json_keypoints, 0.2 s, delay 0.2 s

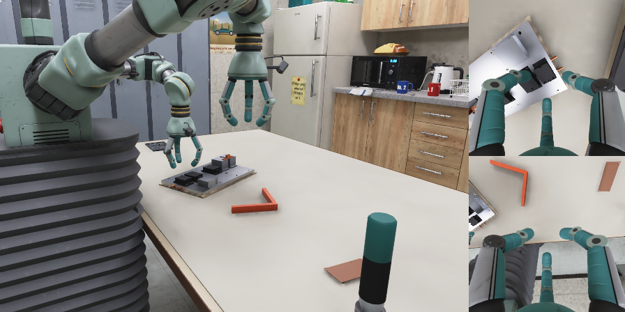R 415 -302 285, 0 0 -100, -58 -82 0, 49, tips 0 -33 147, 29 16 146, -28 16 146. L 390 51 93, -1 -1 -100, -92 -40 1, 58, tips 0 37 146, 32 -19 147, -32 -18 147. Base. Camera -10 -979 421, 48 83 -27, 87 -50 1
{"right": {"points": [414.3, -302.5, 404.7, 434.5, -274.2, 284.7, 394.6, -330.6, 284.6], "thumb": [0.0, -32.6, 146.6], "index": [28.5, 15.8, 146.1], "middle": [-28.1, 16.2, 146.2]}, "left": {"points": [390.8, 52.4, 212.5, 353.7, 35.6, 93.1, 425.5, 66.8, 92.0], "thumb": [0.0, 36.8, 146.4], "index": [32.4, -18.5, 146.8], "middle": [-32.4, -18.4, 146.7]}, "base": [0.0, 0.0, 0.000]}

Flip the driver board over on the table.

{"right": {"points": [414.4, -302.5, 404.5, 434.6, -274.1, 284.6, 394.5, -330.8, 284.5], "index": [28.7, 16.2, 146.1], "middle": [-28.3, 16.2, 146.3]}, "left": {"points": [391.0, 52.3, 224.4, 353.7, 35.7, 105.0, 425.4, 66.8, 103.9], "thumb": [0.0, 36.2, 146.2], "index": [32.2, -18.3, 146.7], "middle": [-32.2, -18.2, 146.7]}, "base": [0.0, -0.1, 0.000]}
